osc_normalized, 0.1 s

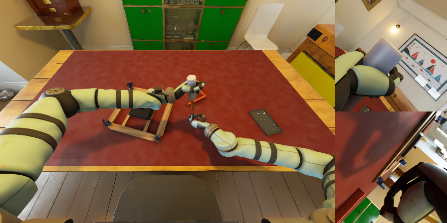R 473 -149 56, 97 -12 -21, 9 98 -15, 0, tips 15 35 90, 16 45 91, 6 38 53. L 447 -136 248, -53 -83 20, -85 51 -15, 0, tips 30 -55 85, 17 -30 60, 5 -29 59. Base. Head 0 46. Camera 170 -1 539, 55 0 -84, 0 -100 0

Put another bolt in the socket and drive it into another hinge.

[0.002, -0.001, 0.023, -0.010, -0.018, 0.004, 1.00, 0.000, 0.000, 0.000, 0.000, 0.000, 0.000, 0.000, 0.000, 0.000, 0.000, 0.000, 0.000, 0.000, 0.000, 0.000, 1.00, 0.000, 0.000, 0.000, 0.000, 0.000, 0.000, 0.000, 0.000, 0.000, 0.000, 0.000, 0.000, 0.000, 0.000]
